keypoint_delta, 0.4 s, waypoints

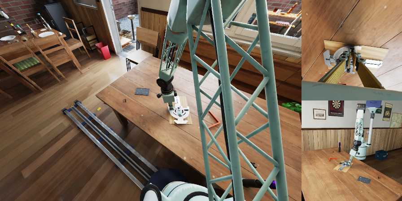R 185 757 488, 28 96 0, 2 0 100, 6. Base. Head 34 53. Camera 1576, 0 80 60, 100 0 0

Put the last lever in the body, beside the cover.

R500502500500500505500500493 B500500500
